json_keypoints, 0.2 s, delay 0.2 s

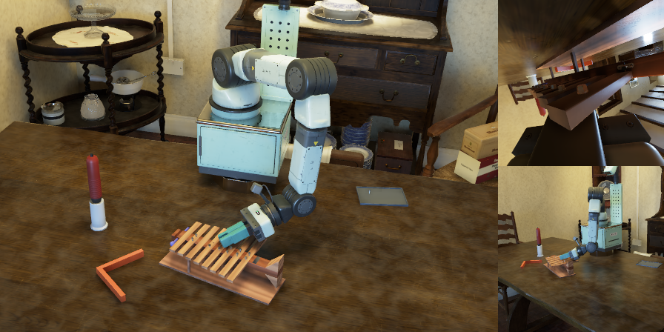R 430 45 77, 54 -77 -35, 83 56 6, 6. Camera 1684 339 1072, -84 -16 -51, -21 98 4
{"arm": {"points": [364.8, 136.5, 118.0, 419.0, 37.2, 75.8, 440.5, 51.8, 77.2]}}

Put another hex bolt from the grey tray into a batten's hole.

{"arm": {"points": [364.5, 136.4, 114.9, 421.3, 38.8, 73.3, 437.9, 50.0, 74.4]}}
